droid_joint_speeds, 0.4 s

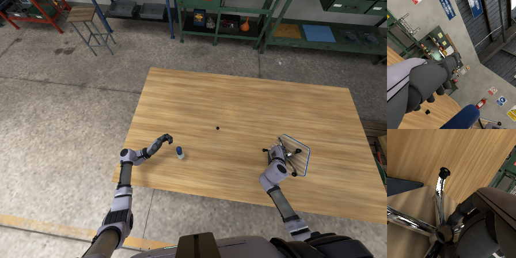R joints -33 27 102 -41 -51 -7, 284 -550 140, 1 -94 -34, 88 17 -44, 11, tips 15 28 124, 22 63 126, 5 45 63, -12 43 56, -28 40 51. L joints 3 13 73 117 -81 -22, 394 99 182, -35 -93 8, -92 33 -20, 0, tips 65 -96 79, 24 -81 105, 5 -84 111, -14 -78 106, -33 -69 91. Torso joints 563. Base. Camera 215 -7 890, 36 -4 -93, -12 -99 0

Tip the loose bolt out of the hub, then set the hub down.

[0.00, 0.00, 0.00, 0.00, 0.00, 0.00, 1.00, 0.000, 0.000, 0.000, 0.000, 0.000, 0.000, 0.000, 0.000, 0.000, 0.000, 0.000, 0.000, 0.000, 0.000, 0.000, 0.00, 0.00, 0.00, 0.00, 0.00, 0.00, 1.00, 0.000, 0.000, 0.000, 0.000, 0.000, 0.000, 0.000, 0.000, 0.000, 0.000, 0.000, 0.000, 0.000, 0.000, 0.000, 0.000, 0.000, 0.000, 0.000]
